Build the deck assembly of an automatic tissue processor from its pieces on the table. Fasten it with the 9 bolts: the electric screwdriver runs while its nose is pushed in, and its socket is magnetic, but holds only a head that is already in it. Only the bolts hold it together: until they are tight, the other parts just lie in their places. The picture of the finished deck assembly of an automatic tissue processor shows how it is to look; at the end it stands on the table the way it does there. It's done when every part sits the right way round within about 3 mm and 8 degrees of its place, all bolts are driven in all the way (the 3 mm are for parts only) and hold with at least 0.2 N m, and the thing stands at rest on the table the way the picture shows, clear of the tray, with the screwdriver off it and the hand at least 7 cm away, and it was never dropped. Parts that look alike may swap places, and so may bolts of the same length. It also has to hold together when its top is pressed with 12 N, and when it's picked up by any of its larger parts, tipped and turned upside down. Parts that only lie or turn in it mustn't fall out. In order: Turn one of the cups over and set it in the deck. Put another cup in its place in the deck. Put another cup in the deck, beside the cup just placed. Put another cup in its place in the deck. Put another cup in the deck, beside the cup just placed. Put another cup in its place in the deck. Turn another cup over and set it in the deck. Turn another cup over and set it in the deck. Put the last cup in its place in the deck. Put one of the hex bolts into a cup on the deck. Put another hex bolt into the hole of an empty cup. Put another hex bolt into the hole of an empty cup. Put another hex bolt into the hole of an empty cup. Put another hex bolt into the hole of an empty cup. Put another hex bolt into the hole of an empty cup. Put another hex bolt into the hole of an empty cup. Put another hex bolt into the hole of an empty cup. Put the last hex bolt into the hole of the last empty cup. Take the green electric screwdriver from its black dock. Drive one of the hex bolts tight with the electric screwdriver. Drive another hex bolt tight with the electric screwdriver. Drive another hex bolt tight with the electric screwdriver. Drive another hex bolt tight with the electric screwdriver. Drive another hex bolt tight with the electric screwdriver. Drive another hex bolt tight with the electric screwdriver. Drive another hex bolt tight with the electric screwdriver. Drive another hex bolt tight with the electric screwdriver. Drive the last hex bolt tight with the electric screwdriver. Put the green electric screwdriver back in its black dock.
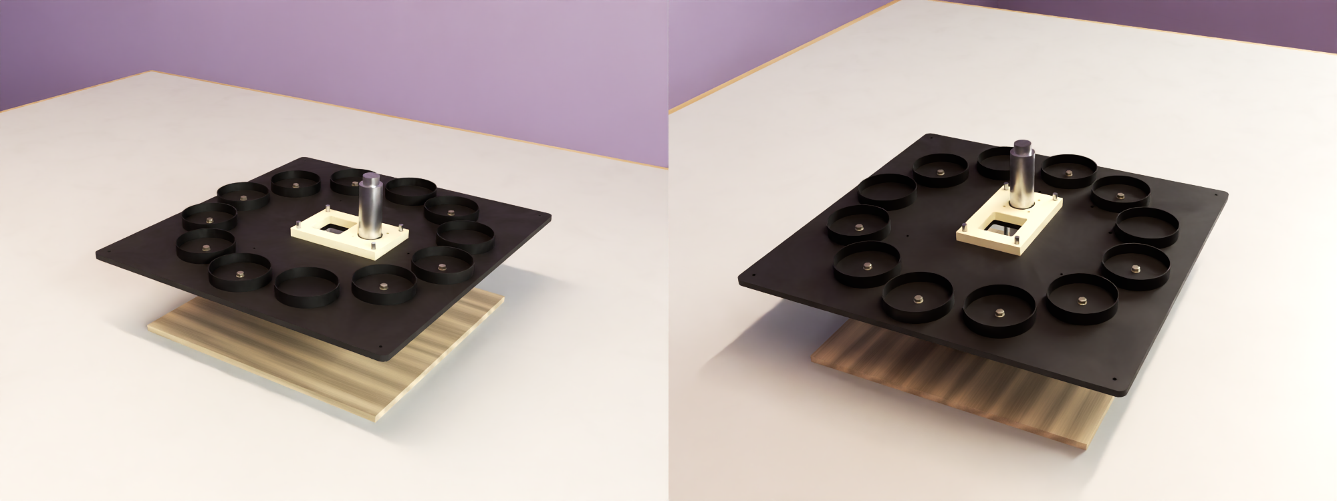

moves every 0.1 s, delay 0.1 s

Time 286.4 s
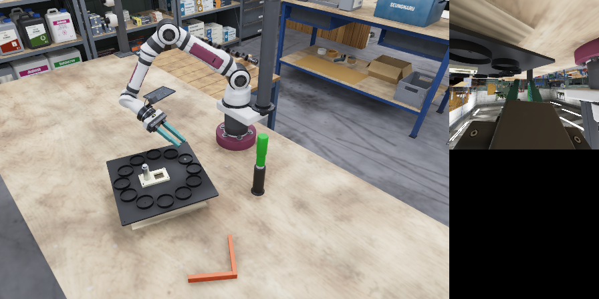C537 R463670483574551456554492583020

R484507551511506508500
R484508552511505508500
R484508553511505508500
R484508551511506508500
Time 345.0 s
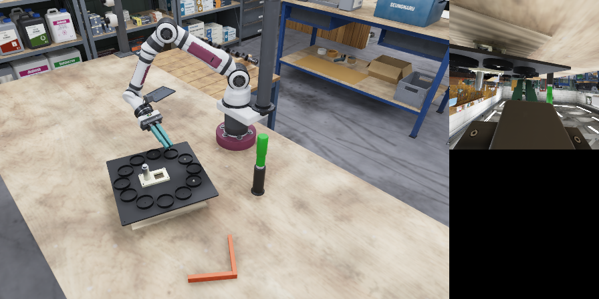C537 R453672477559545433575501566006

R500503499
hold
hold
hold
hold
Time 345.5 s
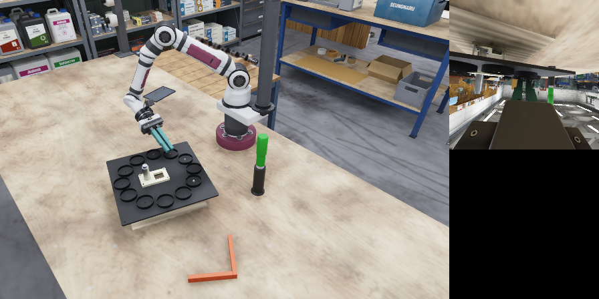C537 R453674476558544432575501566006

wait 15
R501501500
R501502500500500499500
R501502500501500498500
R501503500
R501503500
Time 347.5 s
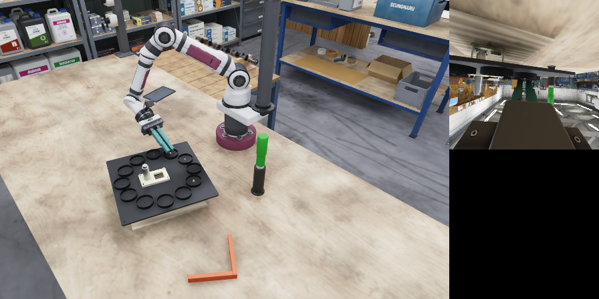C537 R454674476559544432575499566006

R500502500
hold
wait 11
R500501500500500499500
hold
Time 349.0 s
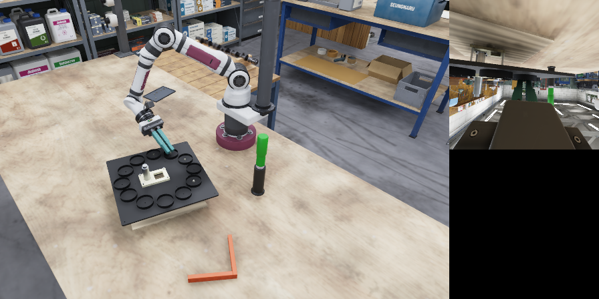C537 R454675476559544432575499566006

R500501500
hold
R500501500
R500501500
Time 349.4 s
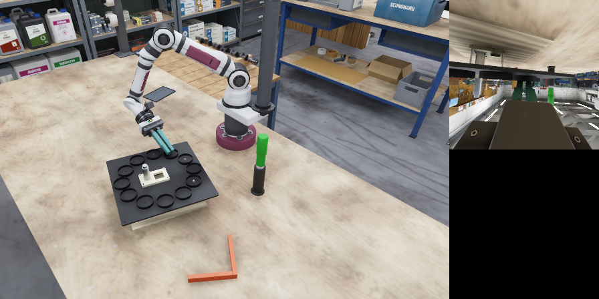C537 R454676476560543432575499566006

R500501500
R500501500499500499500
R500501500498500498500
R500501500
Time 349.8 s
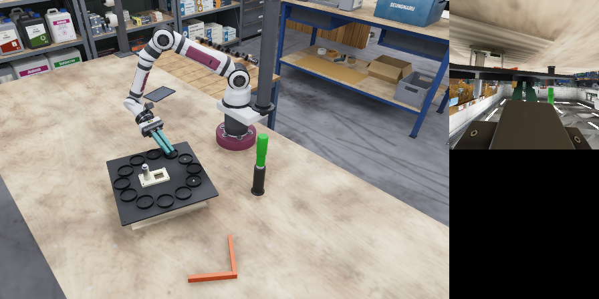C537 R454676476560542432575499566006

R500502500
R500502500
R500502500
hold
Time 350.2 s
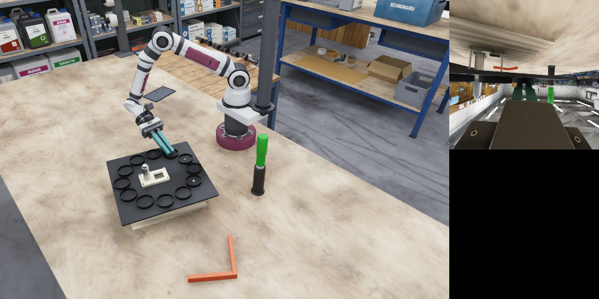C537 R454677476560541432575498566006

hold
R500501500500500500500
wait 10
R500501500500500501506
hold
hold
R500500500
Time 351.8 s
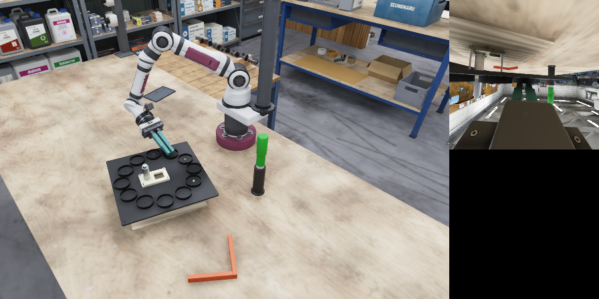C537 R454677476560541431575499566006

hold
hold
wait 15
R500499500
R500497500
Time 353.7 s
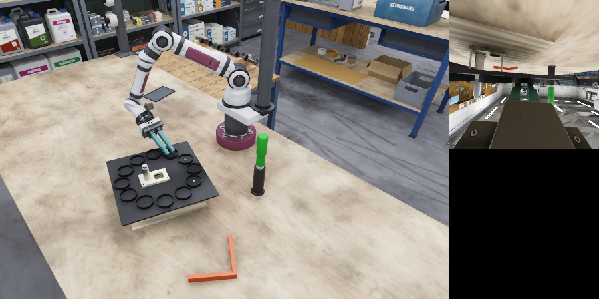C537 R454677476560541431575499566012

R500493501
R499489505501500500508
R497486516503500502500
R495486527505501504500
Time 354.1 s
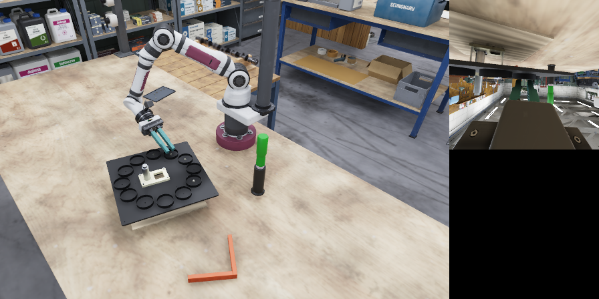C537 R454674477560541432576499565012

R494493538507501505500
R493500546509501506500
R491505550510500506500
R490507551510500506500
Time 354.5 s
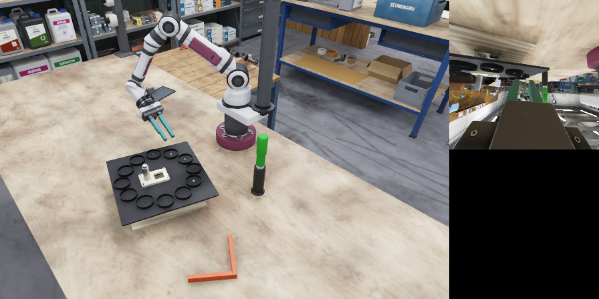C537 R451670492555553435577499563020

R490508551510500507500
R490507551510500507500
R490506552510500507500
R490507552510501507500
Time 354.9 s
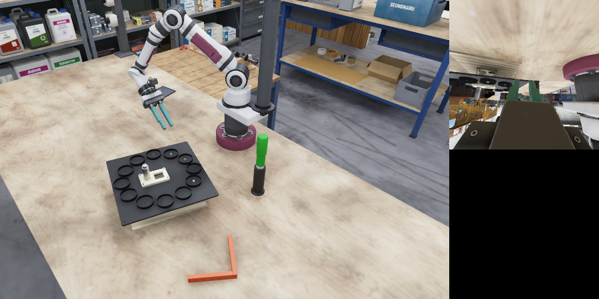C537 R446673514548566442578498562020

R490509552511501507500
R490509552511500507500
R488509553511500507500
R488508553511501507500
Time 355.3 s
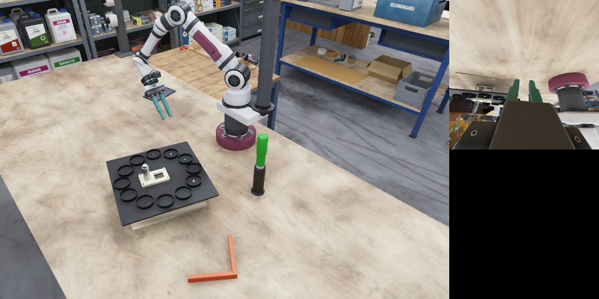C537 R442676537539578451580498560020

R490508552510501507500
R491508552510501508500
R492508551511501508500
R491508551511500507500
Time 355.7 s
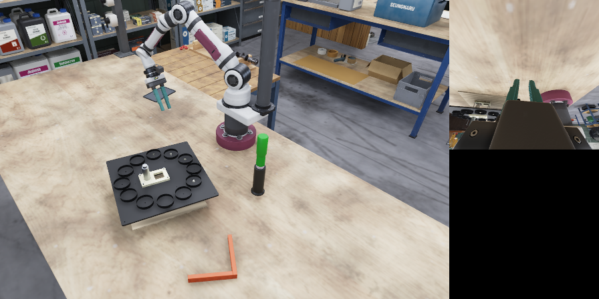C537 R437680559529588462581498558020

R490508552511500507500
R489507551511501507500
R489507551511501508500
R489507552511501508500
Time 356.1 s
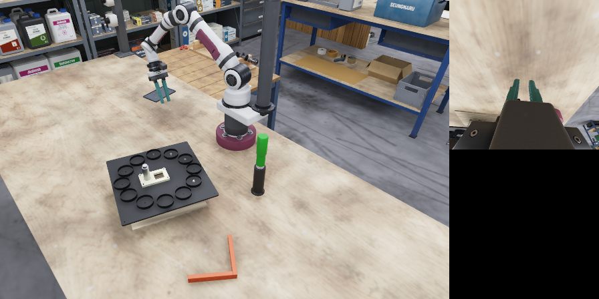C537 R433682578520594473582498557020

R489508551511501507500
R488508551511501507500
R489508551511501508500
R490508552511501508500
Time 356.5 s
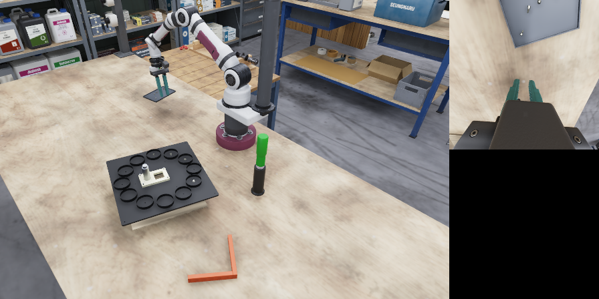C537 R428686603509599489583499555020

R491508553511502508500
R491508553511502508500
R490508552511501508500
R491509548510501507500
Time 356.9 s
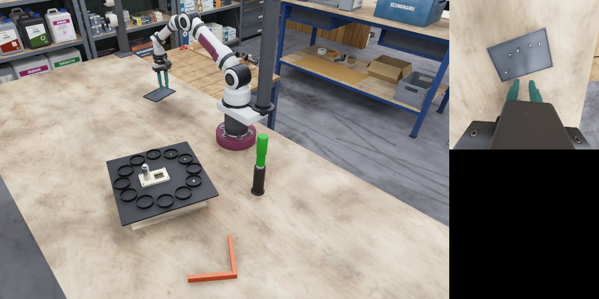C537 R424689622499600501585501553020

R493511539508501506500
R495511528506500504500
R497509516504500502500
R498507506
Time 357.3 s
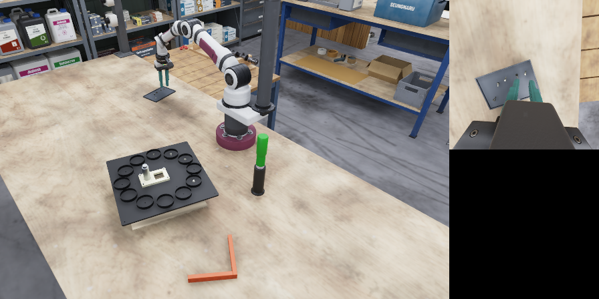C537 R421693642490599513585502553020

R499504501501500501500
hold
hold
hold
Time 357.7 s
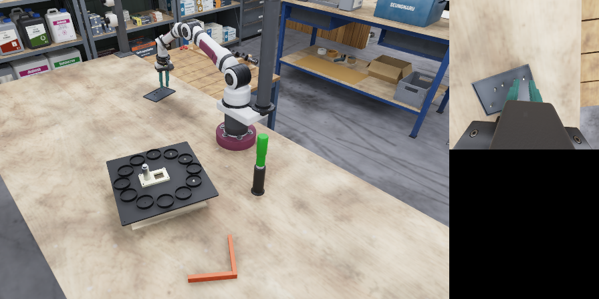C537 R421695643489598514585502552020

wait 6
R500501500500501500494
R500502500500502500500
R500504500501504500494
R500506500501505500497
